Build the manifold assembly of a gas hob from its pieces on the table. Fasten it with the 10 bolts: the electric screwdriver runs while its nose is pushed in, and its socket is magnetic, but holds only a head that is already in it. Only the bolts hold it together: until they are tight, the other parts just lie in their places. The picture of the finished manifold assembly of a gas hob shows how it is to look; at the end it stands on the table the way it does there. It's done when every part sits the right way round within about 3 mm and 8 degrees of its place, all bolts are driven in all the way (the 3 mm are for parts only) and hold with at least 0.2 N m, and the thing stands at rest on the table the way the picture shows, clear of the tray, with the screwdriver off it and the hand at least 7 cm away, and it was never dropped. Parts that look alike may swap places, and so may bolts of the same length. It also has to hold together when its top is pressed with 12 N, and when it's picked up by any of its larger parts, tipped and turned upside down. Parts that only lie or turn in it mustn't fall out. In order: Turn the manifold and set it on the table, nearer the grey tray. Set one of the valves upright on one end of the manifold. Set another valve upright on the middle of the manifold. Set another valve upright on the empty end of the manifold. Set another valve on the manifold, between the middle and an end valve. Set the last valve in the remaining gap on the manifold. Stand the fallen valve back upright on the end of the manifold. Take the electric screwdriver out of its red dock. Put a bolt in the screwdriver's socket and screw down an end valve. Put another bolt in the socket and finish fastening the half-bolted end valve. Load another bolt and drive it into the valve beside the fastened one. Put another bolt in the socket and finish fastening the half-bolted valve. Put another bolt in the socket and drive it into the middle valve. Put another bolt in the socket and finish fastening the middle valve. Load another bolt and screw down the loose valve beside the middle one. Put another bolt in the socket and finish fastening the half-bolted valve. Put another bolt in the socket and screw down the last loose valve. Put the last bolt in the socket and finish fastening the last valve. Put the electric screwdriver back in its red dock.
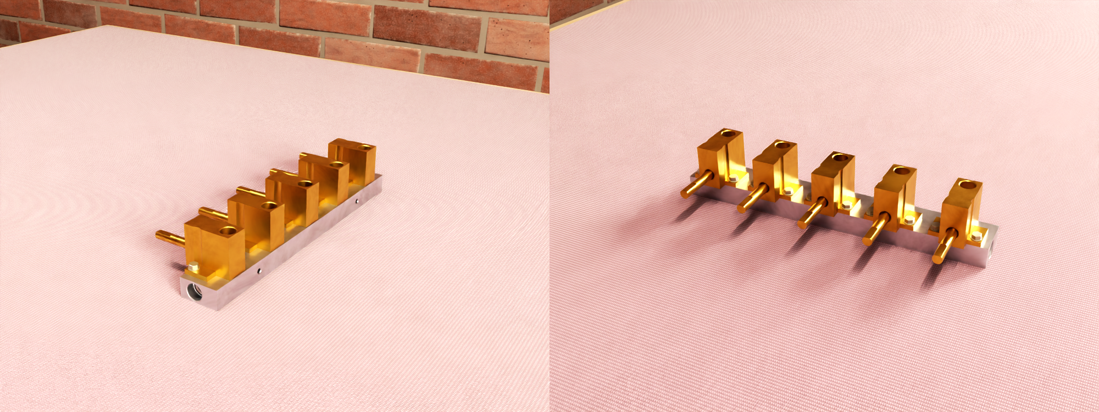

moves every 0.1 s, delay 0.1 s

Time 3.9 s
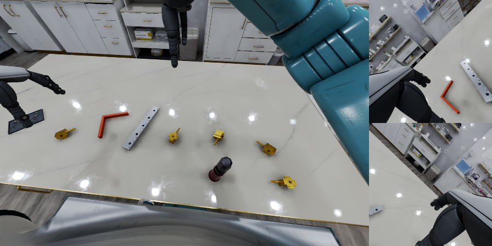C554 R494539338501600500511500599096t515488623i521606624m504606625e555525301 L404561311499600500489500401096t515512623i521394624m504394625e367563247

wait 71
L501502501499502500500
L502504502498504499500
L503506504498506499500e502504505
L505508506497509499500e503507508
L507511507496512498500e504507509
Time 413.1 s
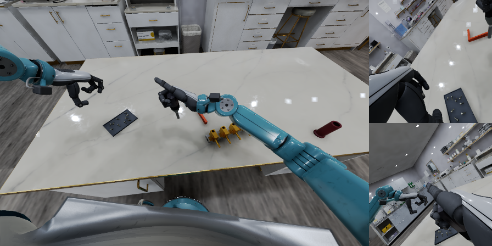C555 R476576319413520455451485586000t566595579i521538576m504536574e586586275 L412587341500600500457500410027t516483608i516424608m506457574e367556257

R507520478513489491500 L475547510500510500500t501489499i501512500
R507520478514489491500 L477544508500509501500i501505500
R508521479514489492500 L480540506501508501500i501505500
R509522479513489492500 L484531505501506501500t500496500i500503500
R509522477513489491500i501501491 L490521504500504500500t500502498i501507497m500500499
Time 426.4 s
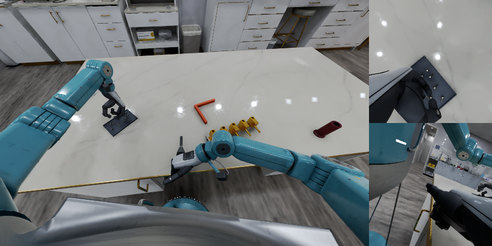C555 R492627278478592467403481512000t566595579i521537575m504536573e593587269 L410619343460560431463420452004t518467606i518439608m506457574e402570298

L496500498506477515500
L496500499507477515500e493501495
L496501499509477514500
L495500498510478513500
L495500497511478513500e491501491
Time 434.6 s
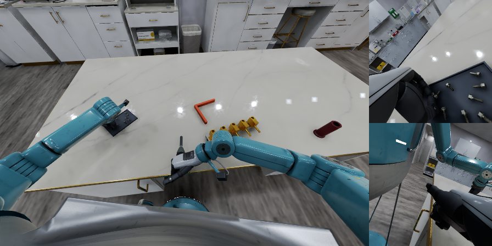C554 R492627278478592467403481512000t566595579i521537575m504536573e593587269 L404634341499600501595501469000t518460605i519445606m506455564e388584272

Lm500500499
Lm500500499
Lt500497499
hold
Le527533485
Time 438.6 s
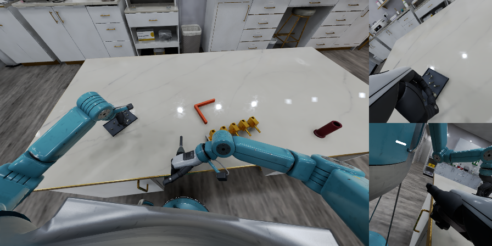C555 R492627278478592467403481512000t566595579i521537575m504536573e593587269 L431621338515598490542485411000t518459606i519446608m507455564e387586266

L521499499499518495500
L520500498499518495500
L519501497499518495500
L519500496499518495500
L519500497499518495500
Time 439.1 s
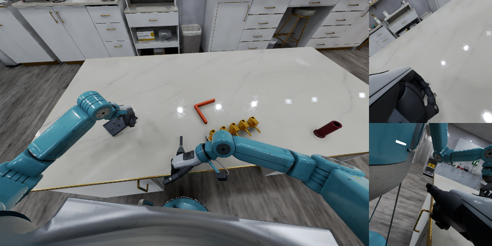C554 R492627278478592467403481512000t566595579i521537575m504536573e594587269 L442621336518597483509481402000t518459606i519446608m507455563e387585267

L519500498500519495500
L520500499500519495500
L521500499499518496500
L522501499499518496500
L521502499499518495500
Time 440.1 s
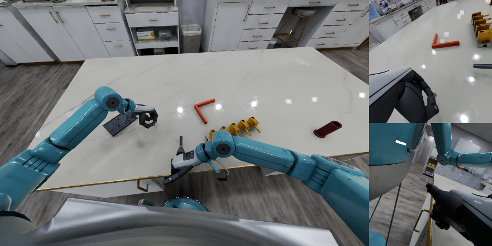C554 R492627278478592467403481512000t566595579i521537575m504536573e593587269 L464622333517593468443482420000t518459606i519446608m507455563e395587276

L522501498499518496500
L521502499499518496500
L521505499499518495500
L521506499499518495500
L521505499500518495500
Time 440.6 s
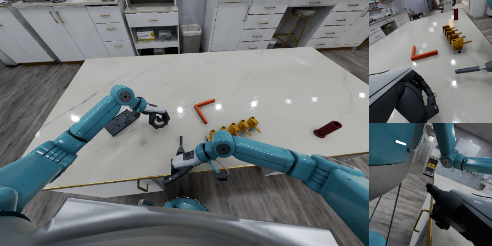C555 R492627278478592467403481512000t566595579i521537575m504536573e593587269 L475624332512591461419486443000t518459606i519446608m507455563e404588283

L522505498500518496500
L522506498500518496500
L521507499499518496500
L520508499499518496500
L520509498499518496500
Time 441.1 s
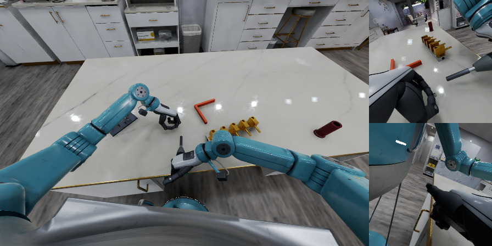C555 R492627278478592467403481512000t566595579i521537575m504536573e593587269 L486627331505590457404493474000t518459606i519446608m507455563e417588291

L520509498500518496500
L519509497500516496500
L516509497500514497500
L512509498500510498500
L508507500500506498500
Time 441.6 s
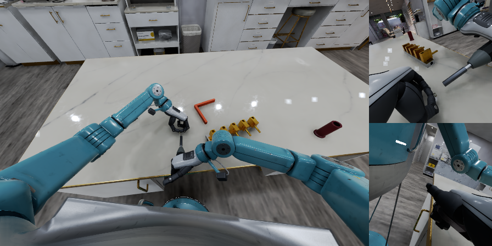C555 R492627278478592467403481512000t566595579i521537575m504536573e593587269 L494632330499589455400499501000t518459606i519446608m507455563e430586297

L504506500
L501504500500501500500
L500503500
hold
hold
hold
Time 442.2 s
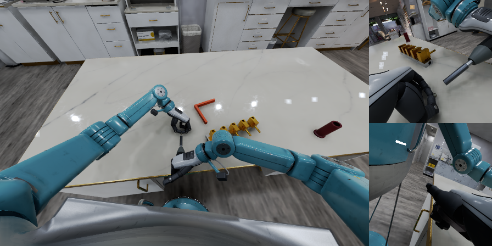C554 R492627278478592467403481512000t566595579i521537575m504536573e594587269 L495634330498589455400500503000t518459606i519446607m507455563e433585297

hold
hold
hold
L500502500
hold
hold
L500503500t501489494
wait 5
Li503513490
Le504502498
hold
hold
hold
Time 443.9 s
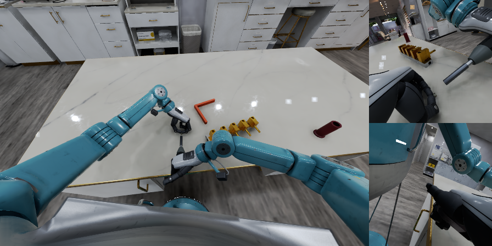C554 R492627278478592467403481512000t566595579i521537575m504536573e594587269 L495634330498589455400500504000t518459606i519446607m507455563e434586297

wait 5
Li503514489
hold
R500500502
R499501503
R499502505501500499500
R499504506
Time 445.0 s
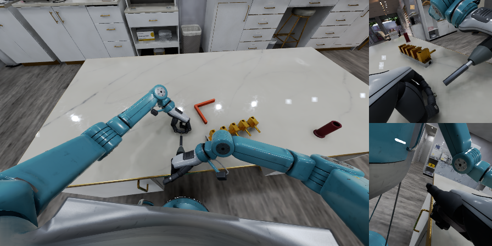C554 R492628279478592467403481512000t566595579i521537575m504536573e593587270 L495634330498589455400500503000t519459606i519446607m507455563e434586297

R499506507
R500506508
R500506508502501499500
R500505508
R500504508
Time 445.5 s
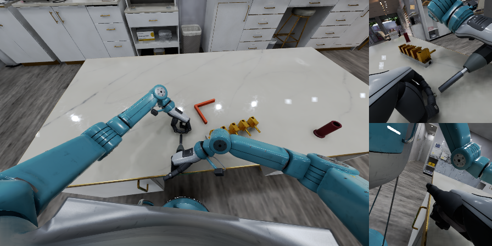C554 R491631282479592468402482512000t566595579i521537575m504536573e591587271 L495634330498589455400500503000t519459606i519446607m507455563e434586297

R500504507 L499501499
R500503506
R501502505
R501502506 L500502499
R501503507m501502490
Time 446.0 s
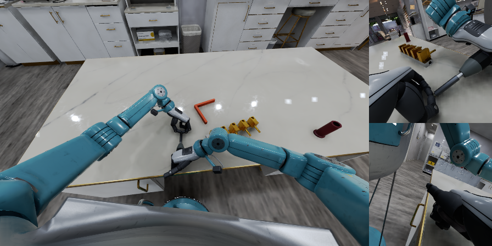C554 R492633285479593469402482512000t566595579i521537575m504536573e590588271 L495634330498589455400500503000t518459606i519446607m507455563e434586297

R501502507 Lt501489495
R501501506
hold
hold
R500499504
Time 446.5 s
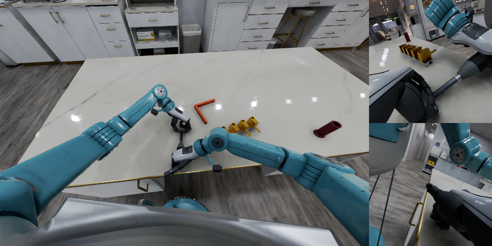C554 R492634286479593469402482512000t567595579i521537575m505535573e590588271 L495634330498589455400500503000t518459606i519446607m507455563e434586297

hold
hold
L499503497
hold
hold
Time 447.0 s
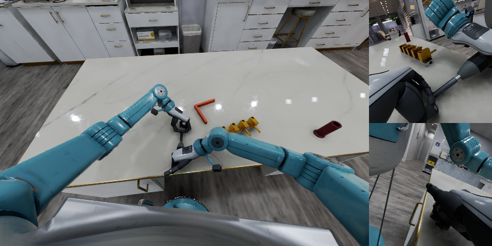C554 R492634287479593469402482512000t567595579i521537574m505535573e590588271 L495634331498589455400500503000t518459605i519446607m507455563e434586297

Lt502490496
Li503514489
hold
hold
Ri501502490 Lt501491497i503513490
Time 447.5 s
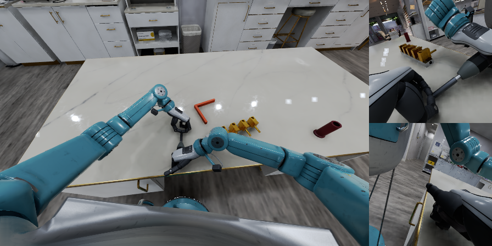C554 R492634287479593469402482512000t567595579i521537574m505535572e590588271 L495634331498589455400500503000t517459605i519446607m507455563e434586297

Lt501493498i503512491
Lt501494499i502511492m500500501
Lt501496500i502509493m500500502
Lt501497500i502507495
Li500507495m500501503
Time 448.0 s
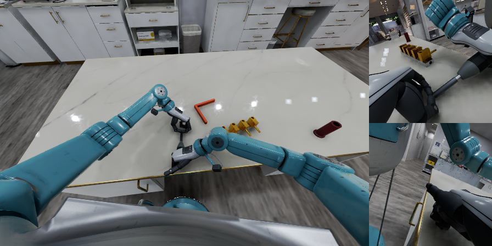C554 R491634286479593469402482512000t567595579i522537574m505535572e590588271 L495634331498590455400500503000t518459606i521446608m507455564e434586297

R501500503 Li499508494
Lt501496499
hold
Lt501498500i501506496
Lt501499500i501504497m500500502
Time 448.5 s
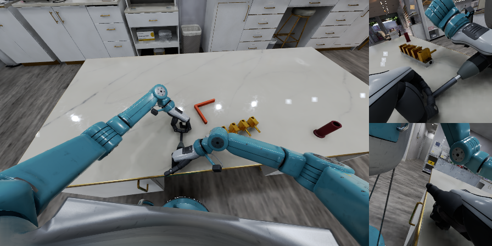C554 R492634286479593469402482512000t567595579i522537574m505535572e590588271 L495634331498589455400500503000t517459605i519446607m507456567e434586297

hold
Lm500500502
Li501504498
Lm500500501
hold
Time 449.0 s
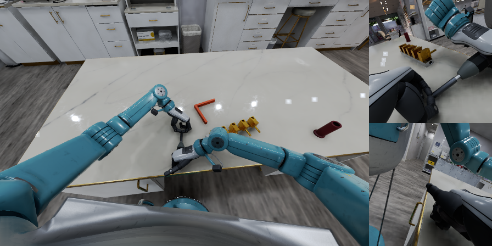C554 R492634286479593469402482512000t567595579i522536574m505535572e590588271 L495634330498589455400500503000t517459605i519446607m507456569e434586297

hold
Lm500500501
hold
hold
hold
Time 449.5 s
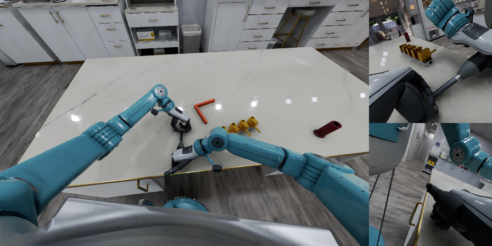C554 R492634286479593469402482512000t567595579i522536574m505535572e590588271 L495634331498589455400500503000t517459605i519446607m507456570e434586297

hold
hold
hold
hold
hold
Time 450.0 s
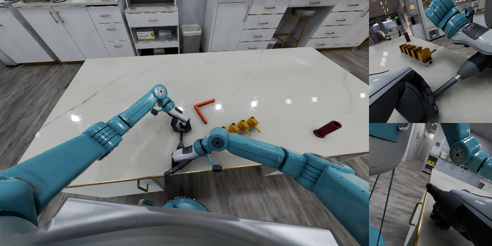C554 R492634286479593469402482512000t567595579i522536574m505535572e590588271 L495634331498589455400500503000t517459605i519446607m507456570e434586297

hold
hold
hold
hold
hold
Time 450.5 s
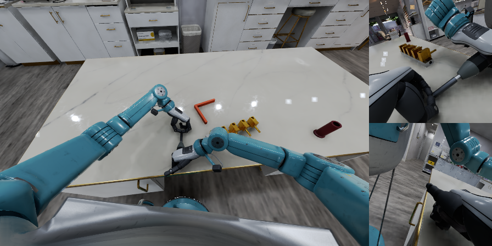C554 R492634286479593469402482512000t567595579i522536574m505535572e590588271 L495634331498589455400500503000t518459605i519446607m507456570e434586297

hold
hold
hold
hold
hold
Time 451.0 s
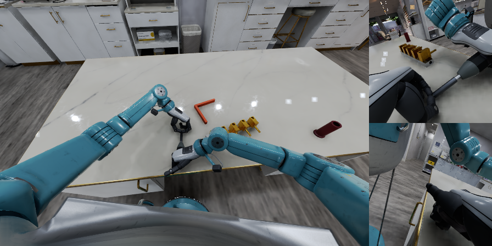C554 R492634286479593469402482512000t567595579i522536574m505535572e590588271 L495634331498589455400500503000t518459605i519446607m507456570e434586297

Ri500502490
hold
hold
Li500503499
R500499502i501502490e500497504 Lt500499500i500501500
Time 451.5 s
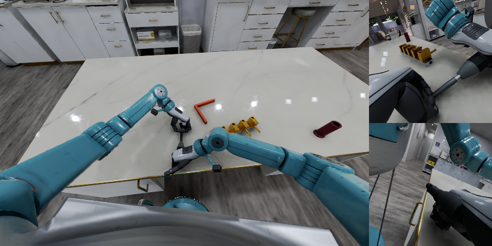C554 R492634286479593469402482512000t567595579i521536574m505535572e590588271 L495634331498589455400500503000t517459605i519446607m507456570e434586297

R500498502 Lt500501500i500499500
R500497501 Lt500502500i500498500
Lt500503500i500498500
Lt500504500i500497500
R501499502 Lt500509502i499492501m500500501
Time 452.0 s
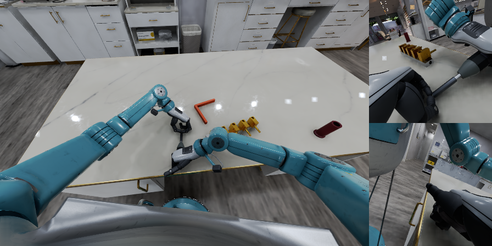C554 R492633286479593469402482512000t567595579i522536573m505535572e590587272 L495634330498589455400500503000t517461604i519444606m507456570e434586297

R501498502 Lt501510502i499491501m500500502
R501497500 L500501498t500510503i498491502
R500494496m500502490 L499498499t500508502m500500503
R499491492 L499493499i499496501
R499488490500500500500 L498484500500499500500t500495498i501505498m500500501
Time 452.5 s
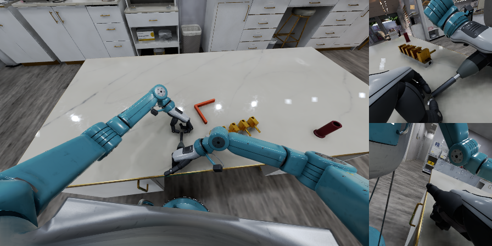C555 R492632285479592468402482513000t566595579i522536573m504534572e591587272 L495633330498589455400500503012t518473607i517434608m507457573e433586297

R501485490498501501500 L495474501501498500500t501486495i502513495m500500497
R503483494496504502500 L491465502501497501500t502479491i504519491
R505480499494506504500 L488462502501497501500t502482491i503515491m500500497
R507477505491509506500 L487465502502496501500t499509504i497491505m499500503
R508476509489511507500m501503490 L487472502502496501500
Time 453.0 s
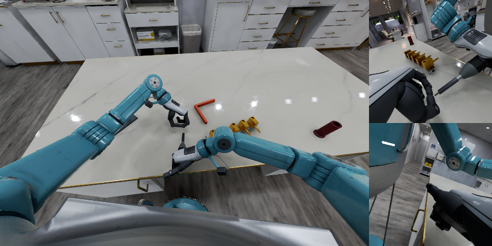C555 R493623282473589463404479520000t566595579i522536573m504534571e596585269 L491618331499590457400499499000t519459602i521447602m507457570e425584297

R508477510488512507500 L491481501t499510504m500500503
R508476511488512508500 L495488500500499500500
R509475512488512508500 Li500499500
R509475512488511507500
R507475512488511507500
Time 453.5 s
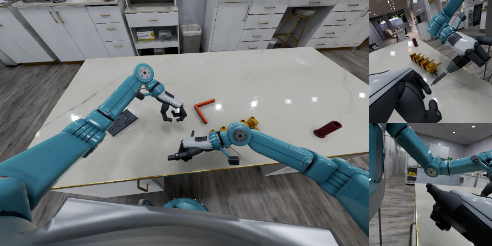C554 R496610287452574452415474546000t566595579i522535573m504534571e603584264 L488610331500591459400498495007t517469606i518437608m506457574e422582298

R507476512488512508500
R509476512488512508500
R510476511488512507500e513493491
R510476510488512507500m501503490
R509476510488512508500
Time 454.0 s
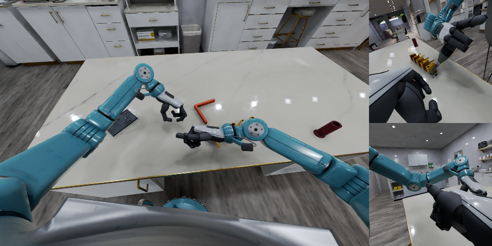C555 R500596293432554450431476568000t566595579i522535573m504534571e608581259 L488610331500591458400498495007t517469606i518437608m506457574e422582298

R508476511488512508500i500502490
R508475511488512507500
R509476510488512507500
R510480509489511507500
R509488508490509506500m501503490
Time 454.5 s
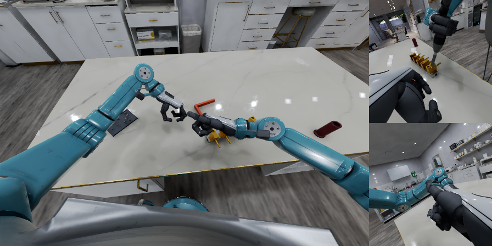C555 R504583299416532457451486586000t566595579i521535572m504533570e614578254 L488610331500591458400498495007t517469606i518437608m506457574e422582298

R507497507493507504500
R505506506496505502500
R504511504498502501500
R502510503
R501506501
